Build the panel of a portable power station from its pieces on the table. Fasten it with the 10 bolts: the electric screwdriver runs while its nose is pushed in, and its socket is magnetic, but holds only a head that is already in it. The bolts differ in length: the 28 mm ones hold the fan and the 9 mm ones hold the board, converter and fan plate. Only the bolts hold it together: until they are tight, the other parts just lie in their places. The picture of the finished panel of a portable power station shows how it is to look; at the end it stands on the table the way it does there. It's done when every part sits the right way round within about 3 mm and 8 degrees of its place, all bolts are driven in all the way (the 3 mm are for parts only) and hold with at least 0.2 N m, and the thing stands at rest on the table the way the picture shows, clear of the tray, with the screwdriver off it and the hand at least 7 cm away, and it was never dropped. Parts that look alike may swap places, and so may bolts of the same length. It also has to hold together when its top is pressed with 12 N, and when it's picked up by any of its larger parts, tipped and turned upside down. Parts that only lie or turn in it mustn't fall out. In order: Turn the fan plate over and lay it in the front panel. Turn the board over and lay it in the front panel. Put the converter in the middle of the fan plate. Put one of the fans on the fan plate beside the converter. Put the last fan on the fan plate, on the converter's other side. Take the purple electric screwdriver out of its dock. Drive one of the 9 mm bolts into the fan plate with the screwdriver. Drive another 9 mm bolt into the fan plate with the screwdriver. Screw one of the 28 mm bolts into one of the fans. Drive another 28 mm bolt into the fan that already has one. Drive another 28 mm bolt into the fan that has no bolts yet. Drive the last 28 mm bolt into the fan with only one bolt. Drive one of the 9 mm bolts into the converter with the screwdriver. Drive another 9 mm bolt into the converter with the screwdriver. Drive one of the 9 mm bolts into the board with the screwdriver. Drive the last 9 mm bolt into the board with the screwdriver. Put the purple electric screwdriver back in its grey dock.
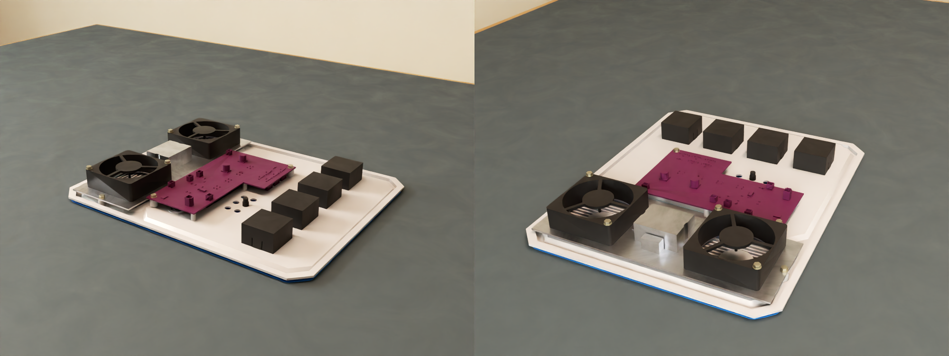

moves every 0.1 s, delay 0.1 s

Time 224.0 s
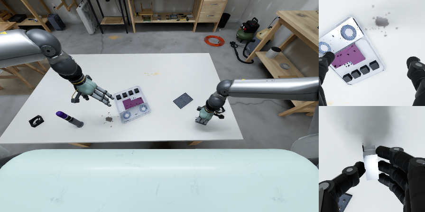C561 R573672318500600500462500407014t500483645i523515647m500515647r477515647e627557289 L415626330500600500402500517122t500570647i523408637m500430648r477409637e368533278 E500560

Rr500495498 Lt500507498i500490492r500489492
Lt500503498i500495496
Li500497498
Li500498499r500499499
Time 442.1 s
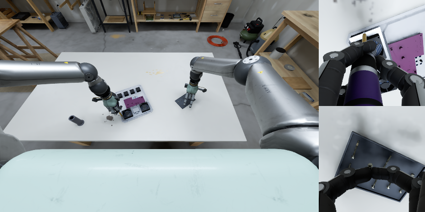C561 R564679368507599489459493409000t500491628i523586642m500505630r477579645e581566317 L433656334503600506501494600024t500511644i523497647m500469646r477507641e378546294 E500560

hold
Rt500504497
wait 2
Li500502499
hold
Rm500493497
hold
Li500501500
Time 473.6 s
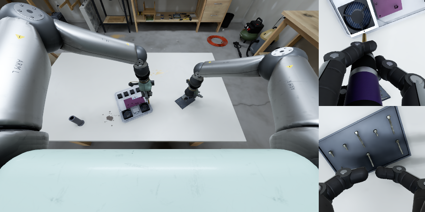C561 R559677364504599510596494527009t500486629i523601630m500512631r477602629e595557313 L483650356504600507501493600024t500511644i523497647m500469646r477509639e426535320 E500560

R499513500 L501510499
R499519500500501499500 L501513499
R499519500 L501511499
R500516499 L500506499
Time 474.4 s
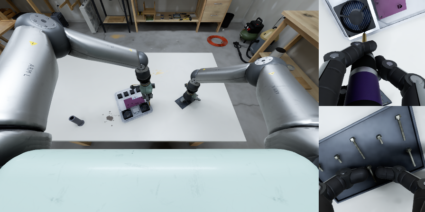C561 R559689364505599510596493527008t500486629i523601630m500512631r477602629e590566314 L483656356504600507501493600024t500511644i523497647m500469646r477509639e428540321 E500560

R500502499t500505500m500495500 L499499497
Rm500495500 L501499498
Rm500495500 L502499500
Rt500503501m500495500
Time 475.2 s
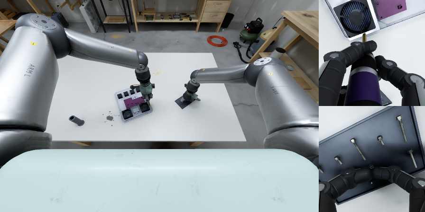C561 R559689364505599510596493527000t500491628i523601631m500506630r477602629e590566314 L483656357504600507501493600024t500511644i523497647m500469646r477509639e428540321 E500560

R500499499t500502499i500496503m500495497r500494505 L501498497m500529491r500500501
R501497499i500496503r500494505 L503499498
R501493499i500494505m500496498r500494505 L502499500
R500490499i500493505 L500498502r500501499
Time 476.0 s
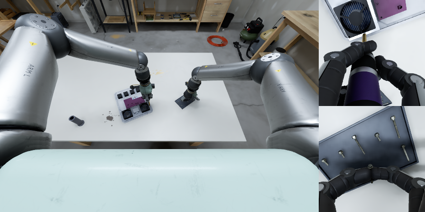C561 R559682364505599510596493527000t500491628i523591639m500505630r477591639e593561314 L483656356504600507501493600024t500511644i523497647m500469646r477509640e427540321 E500560

R500492499t500503499m500496498r500500499 L502500499
Ri500502499r500501499 L501501499
Ri500503498r500498501 L500500499i500502499
Rt500503498i500503498
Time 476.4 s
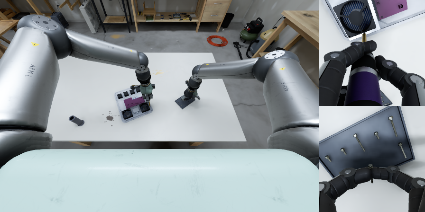C561 R559680364505599510596493527000t500492629i523592638m500505631r477589639e593560314 L483657356504600507501493600024t500511644i523497647m500469646r477509640e428541321 E500560

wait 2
Ri500501499 Li500501499
hold
Lt500481491
Rr500501500
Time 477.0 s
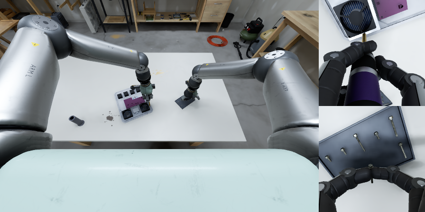C561 R559680364505599510596493527000t500492629i523591638m500505631r477588640e593560314 L483657356504600507501493600024t500510644i523497646m500469646r477509640e428541321 E500560

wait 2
Rr500502498 Lr500501499
Rr500503498
Rr500502498
Rr500499500
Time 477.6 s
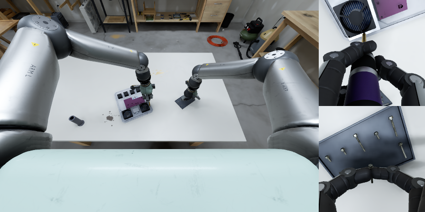C561 R559680364505599510596493527000t500492629i523591639m500505631r477591638e593560314 L483657356504600507501493600024t500510644i523497647m500468646r477509639e428541321 E500560

Rr500499500
Rr500498501
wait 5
Lt500481490
Li500501500
hold
hold
hold
Li500502499
hold
Rm500496498
hold
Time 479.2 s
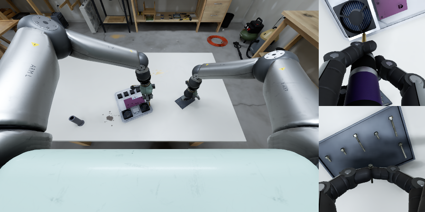C561 R559680364505599510596493527000t500492629i523591639m500505631r477589639e593560314 L483657356504600507501493600024t500510644i523497647m500468646r477509639e428541321 E500560

hold
hold
hold
hold
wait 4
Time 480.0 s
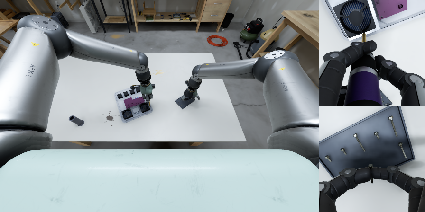C561 R559680364505599510596493527000t500492629i523591639m500505631r477589639e593560314 L483657356504600507501493600024t500510644i523497647m500468646r477509639e428541321 E500560

R500498499
R500494499 L500500499
R499489498501501500500 L500502499
R499484497501508502500 L499504498
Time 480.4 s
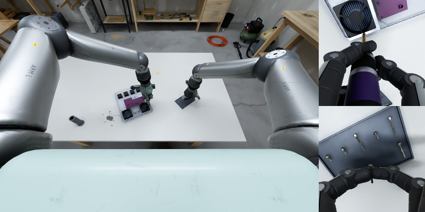C561 R559678364505599510596493526000t500492629i523591639m500505631r477589639e594559313 L483658356504600507501493600024t500510644i523497647m500468646r477509639e428541321 E500560

R499482495500516503500 L499505498
R497486494500524504500 Li500501500
R496494493499530506500 L499503499
R497498492499534506500 Lr500500501
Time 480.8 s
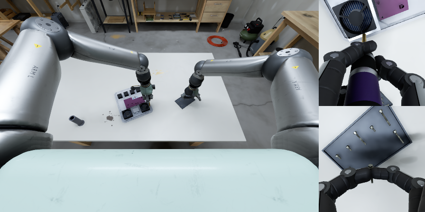C561 R558673362501600509600499492000t500492629i523591639m500505631r477589639e599558312 L483658357504600507501493600024t500510644i523497647m500468646r477509639e428542321 E500560

R497498491499536506500 L499503498
R497497491499535506500 L499503498r500501500
R496497492498535506500
R496497491497535506500
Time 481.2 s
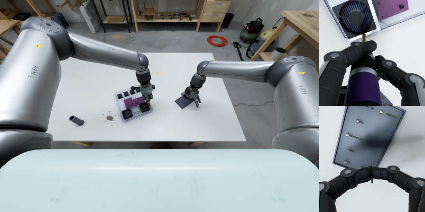C561 R556672359497600508581507442000t500492629i523591639m500505631r477589639e604562308 L483659357504600507501493600024t500510644i523497647m500469646r477509640e428542321 E500560

R496497491497535506500t500504497
R496497492497535505500 L499503498
R496497491496535505500m500496499
R496497492496535505500 L499503498
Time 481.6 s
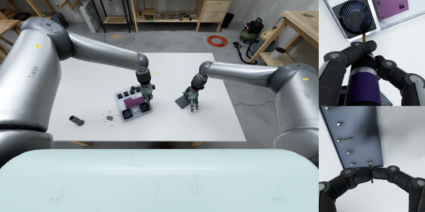C561 R554671355492600506539508408000t500492629i523591638m500505631r477589639e608566305 L483659357504600507501493600024t500510644i523497647m500469646r477509640e428542321 E500560

R497497492496535505500
R497497492496535505500
R496497492495534505500 L499503499
R496497492494535505500e504505496
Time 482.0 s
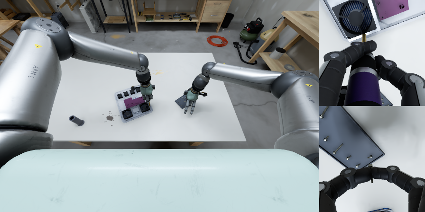C561 R553670352487599504486503401000t500492629i523591638m500505631r477589639e611570302 L483659357504600507501493600024t500510644i523497647m500468646r477509640e428542321 E500560

R496496492494535504500
R495497491493535504500
R496497491493534505500 Lr500502498
R497497492493534504500
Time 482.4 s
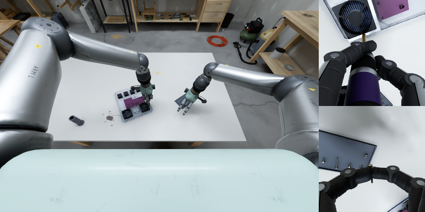C561 R551669348482598503438491422000t500492629i523591638m500505631r477589639e614572299 L483659357504600507501493600024t500510644i523497647m500468646r477509640e428542321 E500560

R497498492492535504500 L499503498r500501499
R496498492492535504500
R496497491492534504500
R496497490491534503500 L499503498
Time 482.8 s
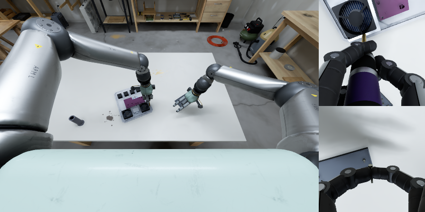C561 R550668345478597501408480465000t500492629i523591638m500505631r477589639e616576295 L483659357504600507501493600024t500510644i523497647m500468646r477509639e428542321 E500560

R496497491490535503500e504504496
R496497491490534504500m500497499 L499503498
R496497492490534504500
R496498491489534503500
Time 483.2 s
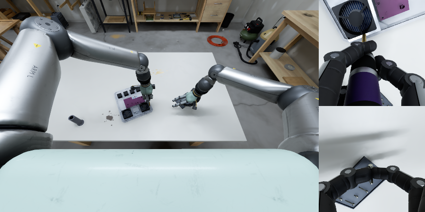C561 R548666341473596500406473520000t500492629i523592638m500505631r477589639e619577292 L483658357504600507501493600024t500510644i523497647m500469646r477509639e428541321 E500560

R496498491489534503500
R496497492489533503500 L499503498
R496497492488534503500
R496498492488534503500
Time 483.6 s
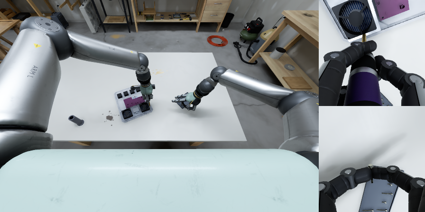C561 R546665338468595498430478568000t500492629i523592638m500505631r477589639e620580289 L483658357504600507501493600024t500510644i523497647m500469646r477509639e428542321 E500560

R495498492488533503500e504503493
R494499493489532506500 Li500503499r500499501
R492500494490531510500 Li500502499
R490502495492530515500
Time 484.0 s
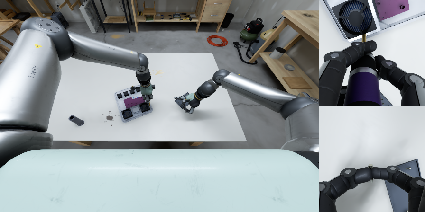C561 R544666335459591500472487595000t500492629i523592638m500505631r477589639e623583284 L483659357504600507501493600024t500510644i523497647m500468646r477509640e428542321 E500560

R488501498494528520500 Li500501499r500501499
R485503500497523524500
R483505502500519527500
R481506503502516531500 Li500501500
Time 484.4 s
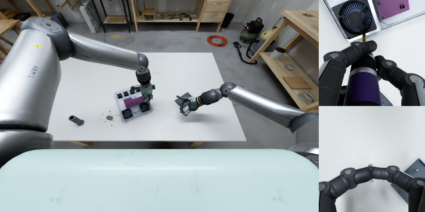C561 R536667336433573515512491599000t500492629i523592638m500505631r477589639e629589270 L483658357504600507501493600024t500510644i523497646m500468646r477509639e428542322 E500560

R481506505504513532500e499523474
R481507507505511533500
R481508507504509533500
R480508507505506529500 Lr500500501
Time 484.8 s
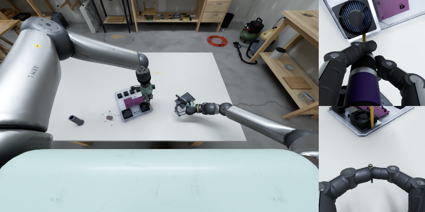C561 R528669340411533531531497595000t500492629i523592638m500505631r477589639e625601261 L483658357504600507501493600024t500510644i523497647m500468646r477509639e428542322 E500560

R479508507505504525500
R481506505505502518500
R486504503504501511500 Lr500501499
R493501501502501505500
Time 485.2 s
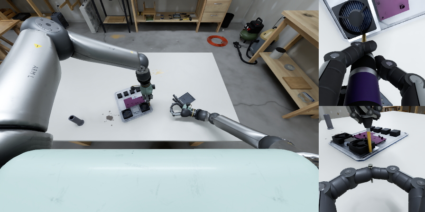C561 R521671342406504535535500594000t500492629i523592638m500505631r477589639e613614260 L483658357504600507501493600024t500510644i523497647m500468646r477509640e428542322 E500560

hold
hold
R499499500
hold
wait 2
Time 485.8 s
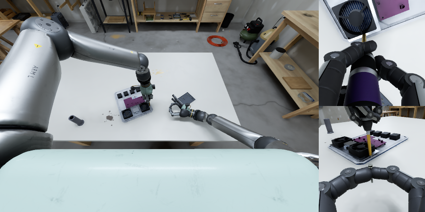C561 R520671342407503535535500594000t500492629i523592638m500505631r477589639e612614260 L483658357504600507501493600024t500510644i523497647m500468646r477509640e428542322 E500560

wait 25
L499500498
L499498498
L499496498
L499495498
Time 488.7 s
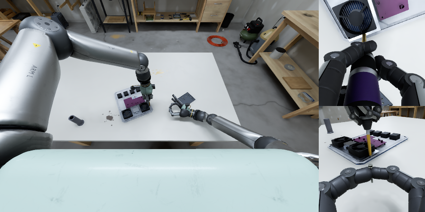C561 R520671342407503535535500594000t500492629i523592638m500505631r477589639e612614260 L483657357504600507501493600024t500510644i523497647m500468646r477509640e428541321 E500560

L499493499
L500491499
L499491498499501500500
L499491499e502493500
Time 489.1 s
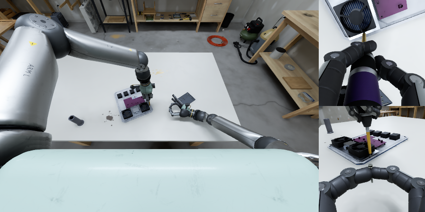C561 R520671342407503535535500594000t500492629i523592638m500505631r477589639e612614260 L483655356504600507502493600024t500510644i523497647m500468646r477509640e427540321 E500560

L499487500500500500500
L500481499
L502475497
L508470496500499500500
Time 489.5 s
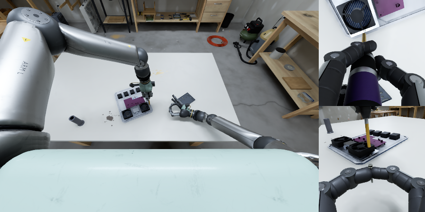C561 R520672342407503535535500594000t500492629i523592638m500505631r477589639e612615260 L484648356504600507502493600024t500510644i523497647m500468646r477509640e426535320 E500560

L521475492500498500500
L534481489500498500500
L542486486499497500500e533495502
L544487486500497500500
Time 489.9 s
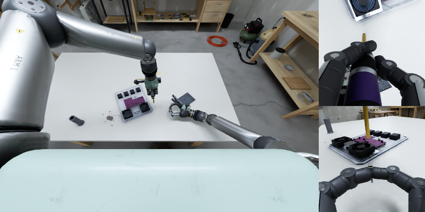C561 R520671342407503535535500594000t500492629i523592638m500505631r477589639e612614260 L497639352504600506498494600024t500510644i523497647m500468646r477509640e435530320 E500560

L543487486500497500500
L541487486500497500500
L534491487500497500500
L527492489
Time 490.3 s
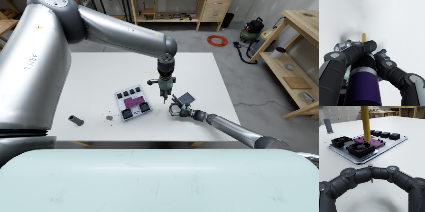C561 R520671342407503535535500594000t500492629i523592638m500505631r477589639e612614260 L515634347503600507494493600024t500510644i523497647m500468646r477509640e449529320 E500560

L517494492500499500500
L511496495
hold
L500498499
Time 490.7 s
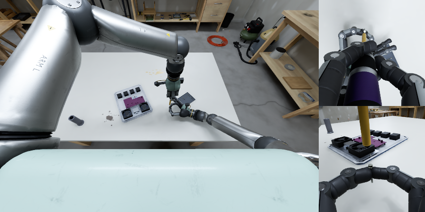C561 R520671342407503535535500594000t500492629i523592638m500505631r477589639e612614260 L520633344503600507493493600024t500510644i523497647m500468646r477509640e454530319 E500560

L499498499500499499500
hold
L499498499500500500500
L499498499
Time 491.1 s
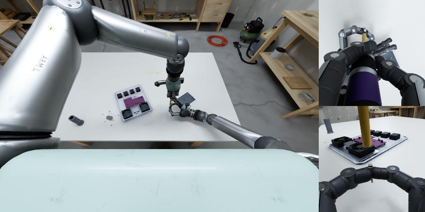C561 R520671342407503535535500594000t500492629i523592638m500505631r477589639e612614260 L521633344503600507492493599024t500510644i523497647m500468646r477509640e454530319 E500560

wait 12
Li500502499
hold
hold
hold
hold
hold
hold
hold
hold
hold
L499502499500502500500
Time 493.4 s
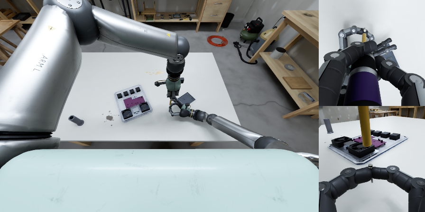C561 R520671342407503535535500594000t500492629i523592638m500505631r477589639e612614260 L521633344503600507492493599024t500510644i523497647m500468646r477509640e454530319 E500560

L499506499500505500500
L499510499500508499500
L499513499500509499500
L498511499500506500500
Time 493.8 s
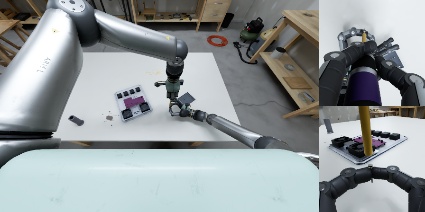C561 R520671342407503535535500594000t500492629i523592638m500505631r477589639e612614260 L521638345504600506503494600024t500510644i523497647m500468646r477509640e454532320 E500560

L499506499i500501499
L499502500501501500500
L498501500
L498500498
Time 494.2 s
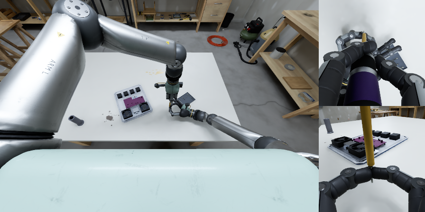C561 R520671342407503535535500594000t500492629i523592638m500505631r477589639e612614260 L520640345504600507505493600024t500510644i523497647m500468646r477509640e454533320 E500560

L498499497i500501500
hold
L500499499500499500500
L499499499500496500500e503499500
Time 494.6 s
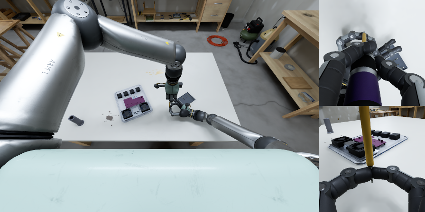C561 R520671342407503535535500594000t500492629i523592638m500505631r477589639e612614260 L520641345504600507505493600024t500510644i523497647m500468646r477509640e454533320 E500560

L497499498500493500500i500502499
L497498498500492500500
L499499498500494500500
L500499499500503500500
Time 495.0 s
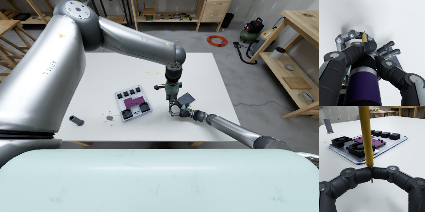C561 R520672342407503535535500594000t500492629i523592638m500505631r477589639e612615260 L520641345504600507495493600024t500510644i523497647m500468646r477509640e454534320 E500560

L500499500500512500500i500501500
L500499499500515500500
L500499498500514500500
L499499498500505500500i500502499
